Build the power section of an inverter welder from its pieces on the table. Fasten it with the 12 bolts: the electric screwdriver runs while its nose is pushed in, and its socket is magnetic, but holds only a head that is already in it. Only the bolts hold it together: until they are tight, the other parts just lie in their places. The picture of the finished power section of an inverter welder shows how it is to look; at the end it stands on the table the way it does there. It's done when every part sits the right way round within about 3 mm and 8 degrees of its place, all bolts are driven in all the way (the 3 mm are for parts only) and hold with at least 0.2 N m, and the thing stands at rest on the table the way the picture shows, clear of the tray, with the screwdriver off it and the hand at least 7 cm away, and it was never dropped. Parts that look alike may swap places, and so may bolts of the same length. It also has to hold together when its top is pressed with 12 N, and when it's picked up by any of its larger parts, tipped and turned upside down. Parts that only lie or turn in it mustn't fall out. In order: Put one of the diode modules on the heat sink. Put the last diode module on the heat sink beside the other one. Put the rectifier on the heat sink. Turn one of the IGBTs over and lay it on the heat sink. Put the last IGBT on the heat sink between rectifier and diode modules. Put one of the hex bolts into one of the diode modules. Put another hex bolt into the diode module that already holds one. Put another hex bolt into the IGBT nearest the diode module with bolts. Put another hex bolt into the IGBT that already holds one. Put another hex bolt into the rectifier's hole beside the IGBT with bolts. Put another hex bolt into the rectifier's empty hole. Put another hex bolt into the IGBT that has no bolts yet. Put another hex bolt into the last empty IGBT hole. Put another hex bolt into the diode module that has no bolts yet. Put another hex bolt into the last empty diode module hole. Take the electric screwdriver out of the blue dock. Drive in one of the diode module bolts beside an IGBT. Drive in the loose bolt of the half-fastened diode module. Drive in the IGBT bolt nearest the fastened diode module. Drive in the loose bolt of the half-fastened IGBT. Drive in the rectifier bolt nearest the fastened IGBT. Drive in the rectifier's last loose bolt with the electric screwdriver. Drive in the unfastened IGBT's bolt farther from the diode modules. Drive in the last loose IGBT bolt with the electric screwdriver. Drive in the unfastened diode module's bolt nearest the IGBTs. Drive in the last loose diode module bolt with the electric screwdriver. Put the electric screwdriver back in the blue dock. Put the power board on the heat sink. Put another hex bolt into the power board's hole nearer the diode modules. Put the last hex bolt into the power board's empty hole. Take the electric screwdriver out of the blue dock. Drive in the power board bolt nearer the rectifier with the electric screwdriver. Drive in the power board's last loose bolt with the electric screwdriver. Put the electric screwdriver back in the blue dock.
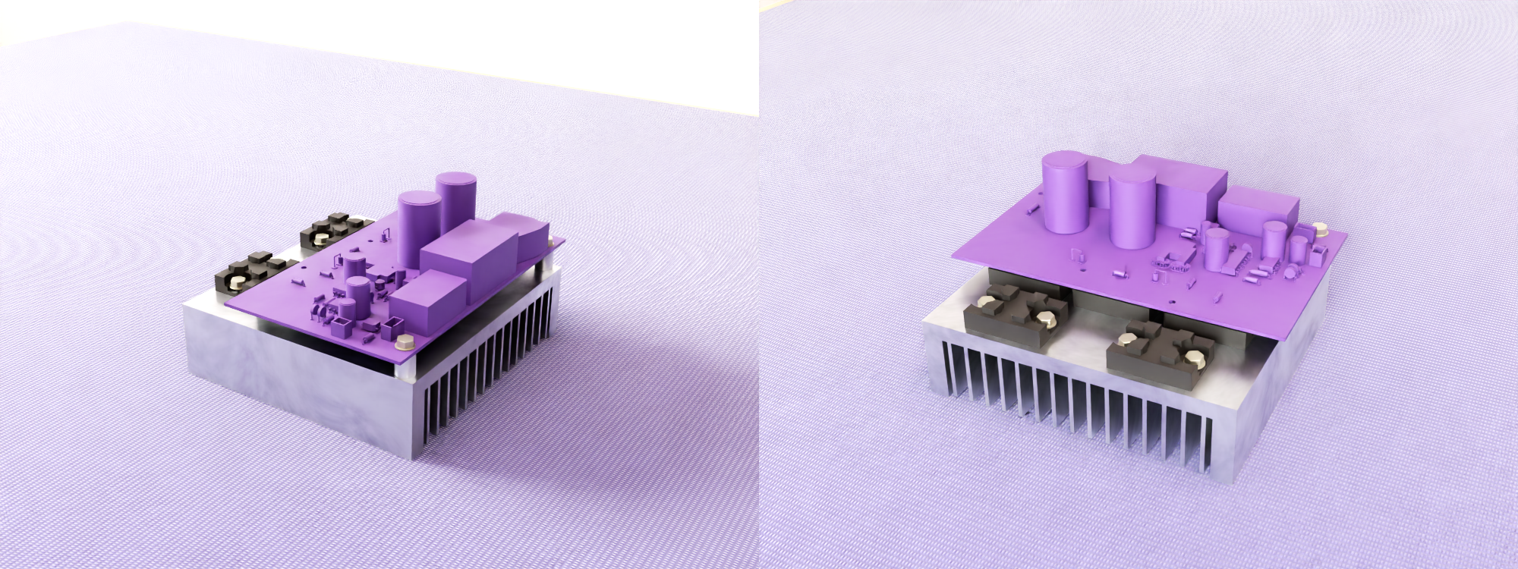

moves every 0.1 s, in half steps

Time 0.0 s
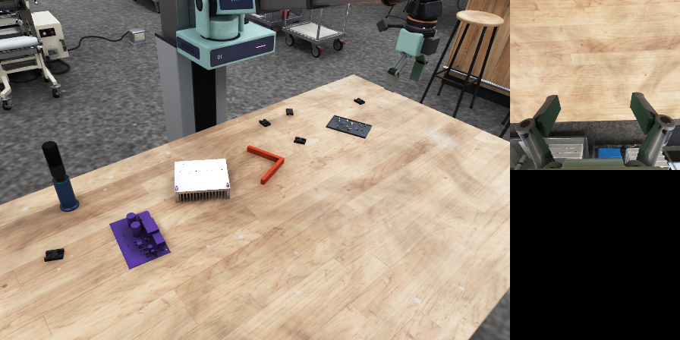C537 R593593466500600499576501565096e579542486

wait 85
R498502501500500500460
R497508506500504500500
R490516515500508500500
R477536532500516500500
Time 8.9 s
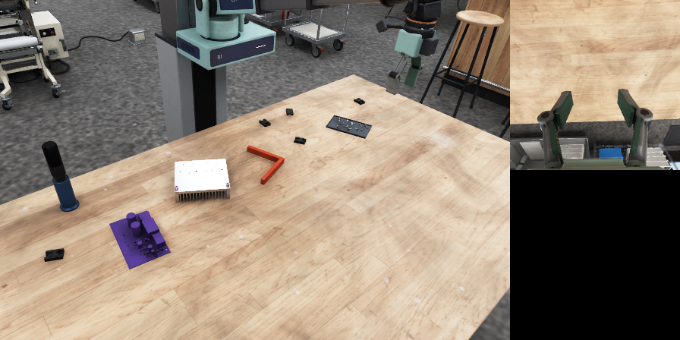C537 R592594467500600499577501564053e579543487

R464556550500522500500
R450578565500530500500
R439592576500536500500
R434598579500540500500
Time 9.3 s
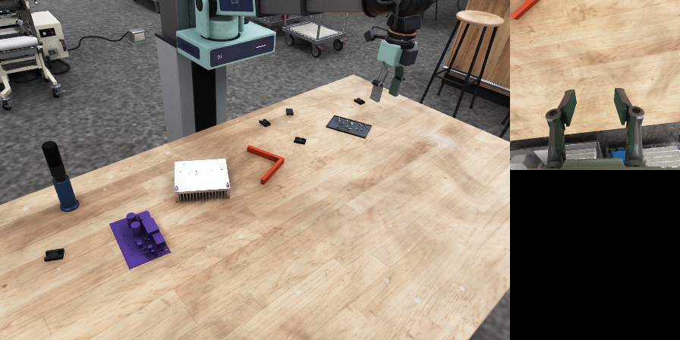C537 R586604476500600499585501552056e572553496

R432600580500542500500
R433602581500542500500
R433604581500542500500
R433602581500542500500
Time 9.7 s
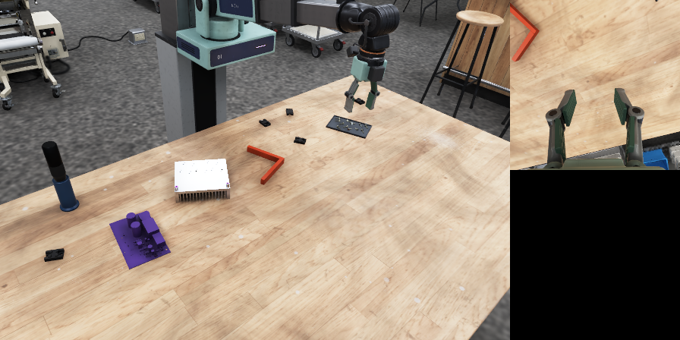C537 R576618487500600499594501534056e561568509

R435600580500542500500
R437600579500542500500
R437602579500542500500
R435606580500542500500
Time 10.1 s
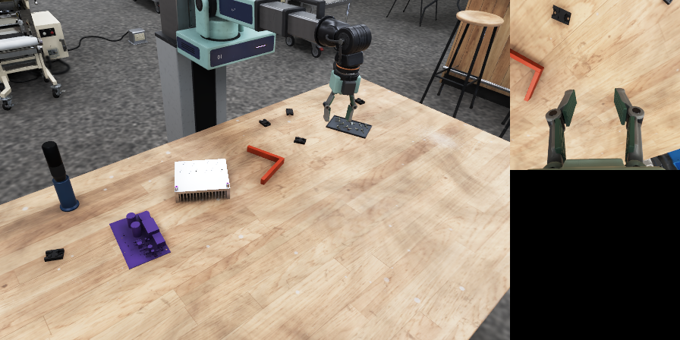C537 R565637501500600499600500509056e551582522

R434606583500542500500
R433606584500542500500
R433604584500540500500
R439596576500536500500
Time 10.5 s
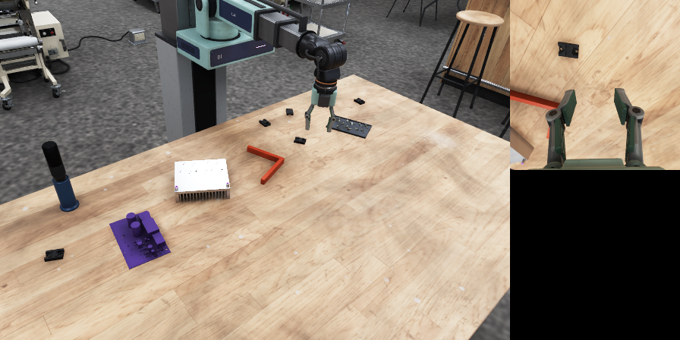C537 R554654514500600499599500486056e540596535

R450586565500532500500
R466568545500522500500
R479550528
R489530513
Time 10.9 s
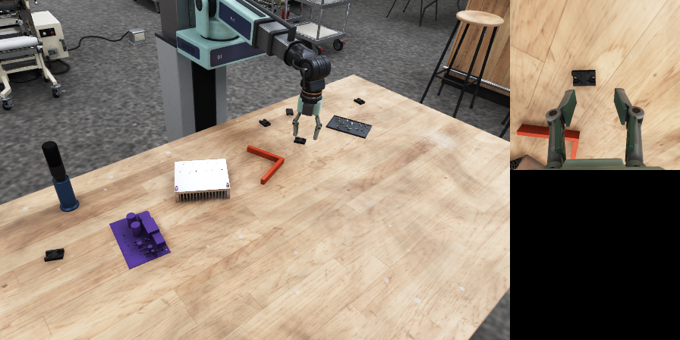C537 R548666522500600499596500472056e534606543

hold
hold
hold
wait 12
R501500502
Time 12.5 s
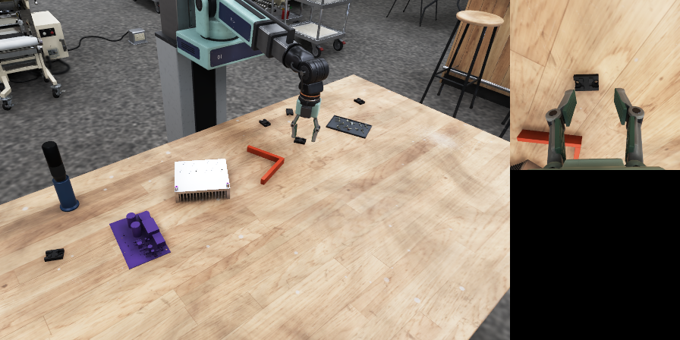C537 R547667523500600499596500472056e533608544

R496504509
R493508516500502500500
R488514523
R489520525
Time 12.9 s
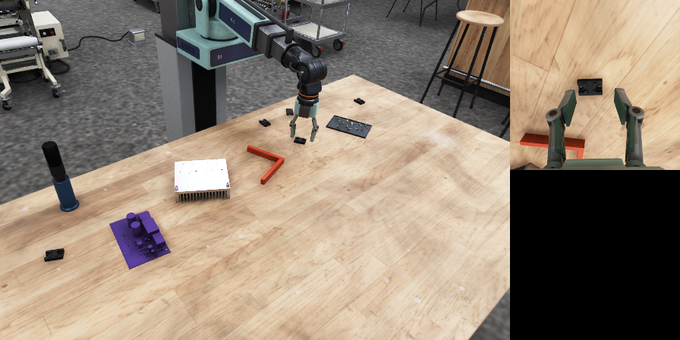C537 R546669525500600499596500471056e532608546

R490522519
R494522510
hold
hold
